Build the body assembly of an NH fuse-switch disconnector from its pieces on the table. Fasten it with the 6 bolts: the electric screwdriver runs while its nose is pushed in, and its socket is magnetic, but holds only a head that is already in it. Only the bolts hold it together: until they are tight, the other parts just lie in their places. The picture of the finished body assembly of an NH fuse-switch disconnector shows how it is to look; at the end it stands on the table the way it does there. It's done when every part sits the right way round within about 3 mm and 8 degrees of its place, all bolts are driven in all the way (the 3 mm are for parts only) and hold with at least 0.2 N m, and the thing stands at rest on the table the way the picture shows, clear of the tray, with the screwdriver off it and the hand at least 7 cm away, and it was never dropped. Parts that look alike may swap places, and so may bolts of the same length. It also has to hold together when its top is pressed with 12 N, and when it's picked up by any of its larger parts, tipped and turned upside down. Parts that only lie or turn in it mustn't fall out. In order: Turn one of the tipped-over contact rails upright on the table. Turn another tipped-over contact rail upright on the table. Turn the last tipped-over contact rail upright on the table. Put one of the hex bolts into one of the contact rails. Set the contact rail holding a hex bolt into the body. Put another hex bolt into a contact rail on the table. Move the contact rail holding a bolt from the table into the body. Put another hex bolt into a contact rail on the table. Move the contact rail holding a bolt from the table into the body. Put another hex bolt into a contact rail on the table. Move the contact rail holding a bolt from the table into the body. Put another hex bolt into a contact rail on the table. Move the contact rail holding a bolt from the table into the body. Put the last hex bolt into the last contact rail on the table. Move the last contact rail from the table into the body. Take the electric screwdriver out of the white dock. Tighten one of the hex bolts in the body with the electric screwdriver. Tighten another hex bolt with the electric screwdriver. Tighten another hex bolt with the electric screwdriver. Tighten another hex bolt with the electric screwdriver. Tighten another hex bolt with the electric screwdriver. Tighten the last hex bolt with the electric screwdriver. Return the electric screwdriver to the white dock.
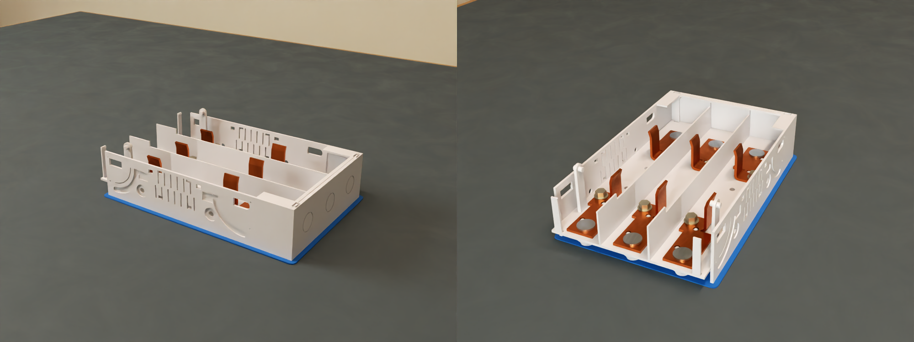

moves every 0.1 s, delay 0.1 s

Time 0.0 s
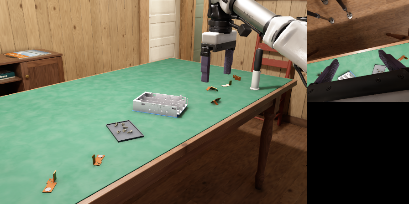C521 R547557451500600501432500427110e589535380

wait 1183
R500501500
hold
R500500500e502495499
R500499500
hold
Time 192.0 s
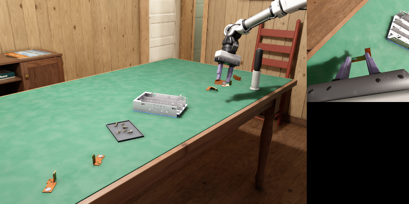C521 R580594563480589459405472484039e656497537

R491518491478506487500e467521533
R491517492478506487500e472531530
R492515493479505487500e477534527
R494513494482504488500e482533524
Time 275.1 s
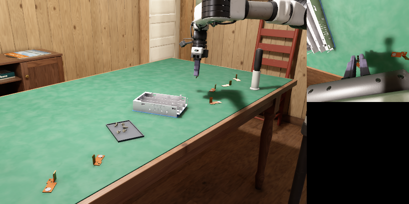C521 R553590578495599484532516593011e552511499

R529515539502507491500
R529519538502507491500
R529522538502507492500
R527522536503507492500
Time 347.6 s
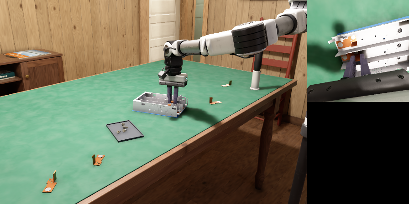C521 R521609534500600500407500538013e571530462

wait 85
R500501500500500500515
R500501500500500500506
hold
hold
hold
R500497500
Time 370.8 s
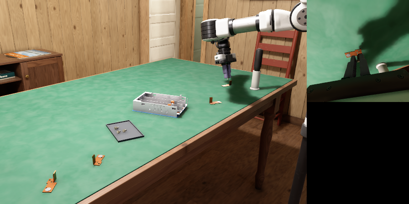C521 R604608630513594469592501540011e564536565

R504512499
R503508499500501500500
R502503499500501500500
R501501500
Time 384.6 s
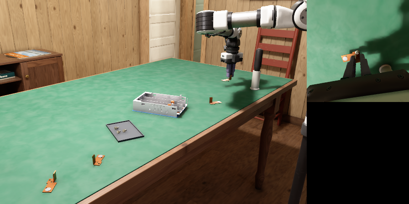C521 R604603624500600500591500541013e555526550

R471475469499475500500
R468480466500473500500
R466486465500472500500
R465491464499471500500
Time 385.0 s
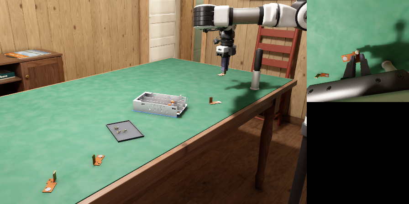C521 R592592611500600500571500570013e550520532

R464496463499470500500
R464498462499469500500
R465498462500469500500e505500451
R465499463500469500500
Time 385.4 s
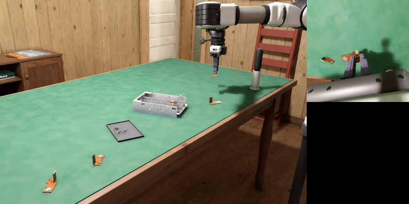C521 R577590596500600500533500594013e550517510

R465500463499469500500
R465500463499469500500
R465500462500469500500
R464500462500469501500
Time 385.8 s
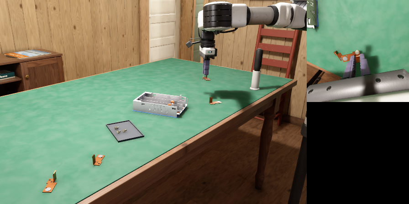C521 R561589580501600500487501599013e554517490

R463500463499469501500
R463501463499469500500
R463501463500469500500e515503473
R463500463500470500500
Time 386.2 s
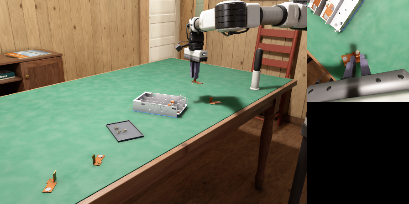C521 R543590561501600500438501579013e562516472

R465501465499471500500
R469505468499474500500
R475507474500479501500
R483508482500486501500
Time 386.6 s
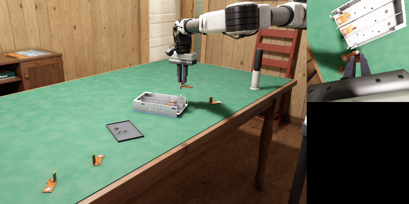C521 R530590548501600500414501551013e566517467

R491507490500492500500
R496504496
hold
hold
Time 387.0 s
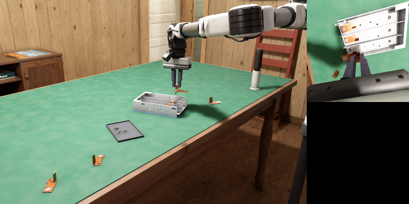C521 R525593543501600500407501538013e568518464

hold
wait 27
R499503500
R498510499
R498516499
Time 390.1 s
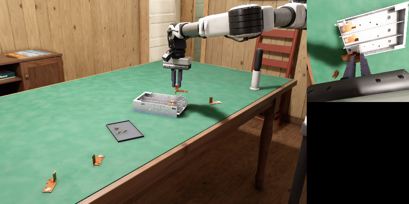C521 R525594543501600500407501538013e568518465

R498519500
R498518501
R499514501
R500512501
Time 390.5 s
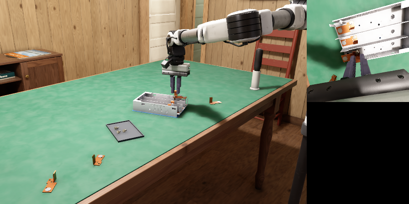C521 R524602543501600500408501538013e567523466

R500511500
R500510500
R500507500
R500504500
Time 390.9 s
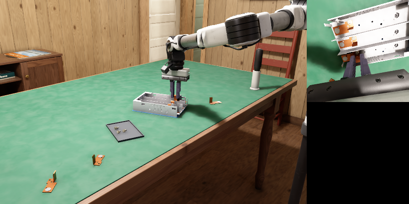C521 R524606543501600500407501538013e567525466

hold
hold
R500500500
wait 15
R500501500
R500503500500499501500
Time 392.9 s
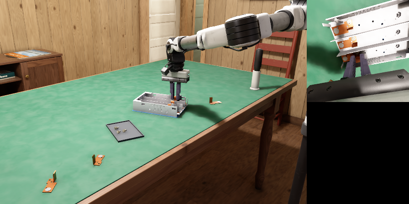C521 R524607543501600500407501538013e567525466

R500505500
R500505500500499501500
R500503500
hold
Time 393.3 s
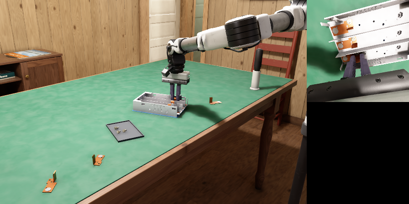C521 R524609543500600500407500537013e567526466

R500501500
hold
hold
hold
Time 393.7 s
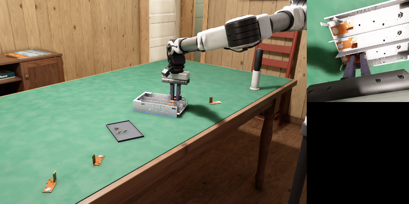C521 R524609543500600500407500537013e567526466

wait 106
R500501500500500500514
R500501500500500500506
hold
hold
hold
hold
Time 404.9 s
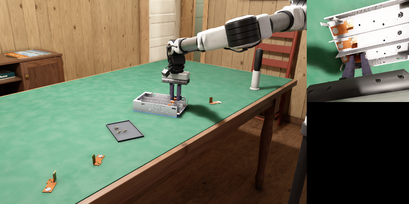C521 R524609543500600500407500537024e567526466

R500499500
R500496500
R500492500
R501487500
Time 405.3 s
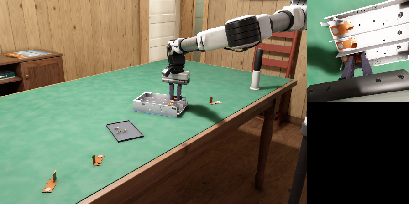C521 R524609543500600500407500537019e567526466

R500484500e501495497
R499482500
R500483500
R500486501
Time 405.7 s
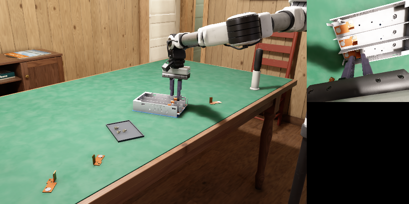C521 R524602543500600500407500537019e567524465

R501493501
R500497500
hold
hold
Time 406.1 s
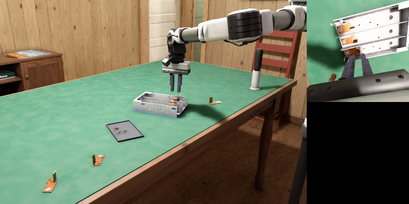C521 R524598543500600500407500537019e567521465

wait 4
B500503500
B500508500
R499500500 B500513500
B500517500
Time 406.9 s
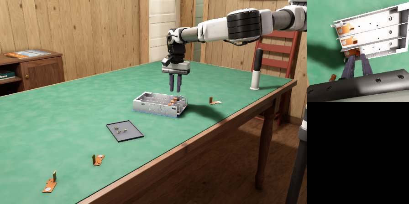C521 R524598542500600500407500537019e566521464

B500521500
B500524500
B500528500
B500531500
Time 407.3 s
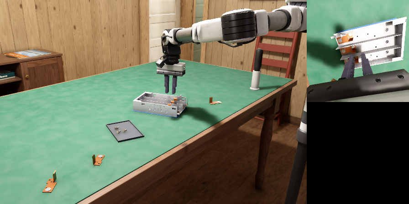C521 R517598536500600500407500537019e560521458

B501534500
B501537500
B500539500
B500541500
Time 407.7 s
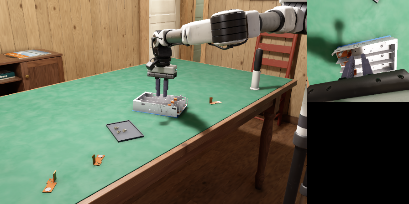C521 R507598525500600500407500537019e550521447

B500542500
B500543500
B500544500
B500544501
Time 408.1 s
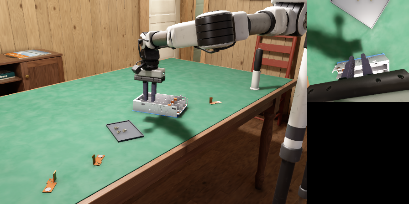C521 R495598512500600500407500537019e538521434

B501544501
B501543500
B500542500
B500540500
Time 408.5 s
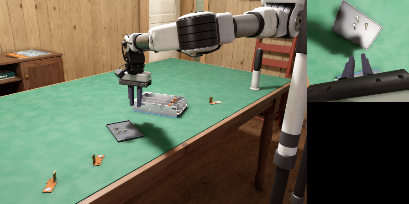C521 R482598498500600500407500537019e525521420

B500539500
B500536500
B500533500
B500530500
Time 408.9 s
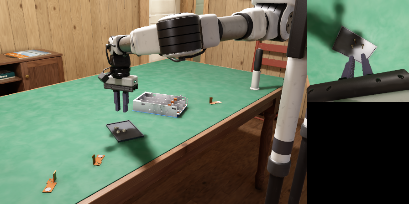C521 R471598485500600500407500537019e514521407

B500527500
B501524500
B501520500
B500516500
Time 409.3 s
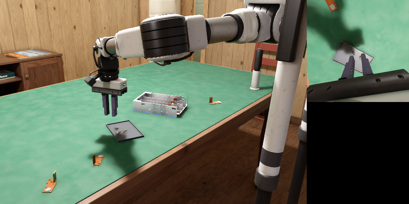C521 R462598476500600500407500537019e505521398

B500511500
B500507500
hold
hold
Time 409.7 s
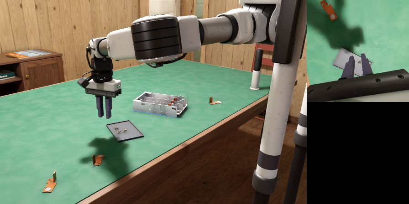C521 R459598472500600500407500537019e502521394

hold
hold
hold
hold
hold
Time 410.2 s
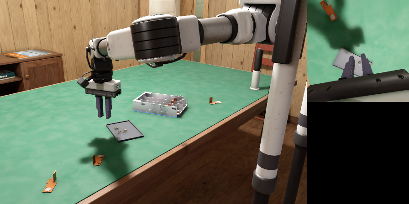C521 R459598472500600500407500537019e502521394

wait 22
R500500500500502500500
R500501501501505499500
R500502501502511499504
R501502502504518498500
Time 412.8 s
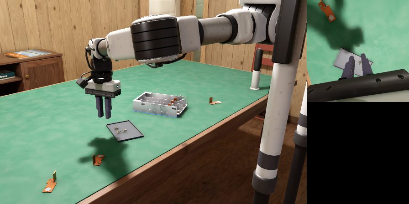C521 R459599473501600502410500544019e502522394

R502502502505524497500
R501503503506527498500
R501504503507529498500
R501504503507529499500
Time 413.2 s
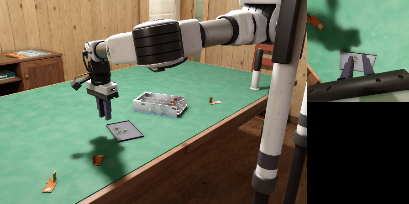C521 R459600474505600508430498571023e503524393

R501504503508529499500
R501504503509529500500
R502504503509529501500
R502503504509529502500
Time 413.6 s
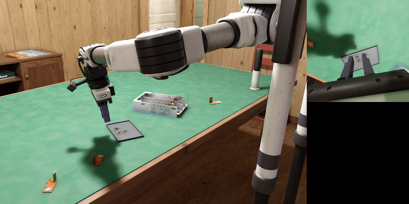C521 R460601475511598516467488594023e504528392

R501503504509529502505
R500503503510529502500e504515499
R501503502511529503503
R501503502511528504500
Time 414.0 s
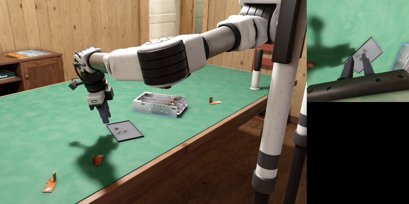C521 R460602476517595524510474596023e505533392

R501503503511528504504
R500503504512528505500
R501503504512527505500
R501503503512527506500
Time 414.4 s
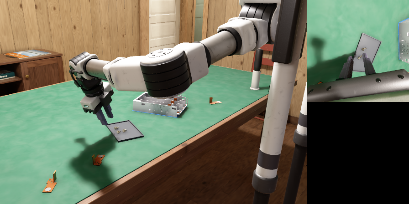C521 R461604478523592532549461578027e507538391

R501503503513527507500
R501502503514526507500
R501502502514526507503
R501503502514526508500
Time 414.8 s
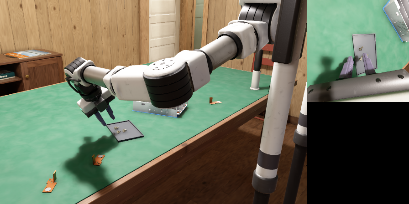C521 R461605479528587540578455544030e508544392

R501504503514525509500
R501503503515524510500
R501502503515524510500e505517504
R502503503515524510500
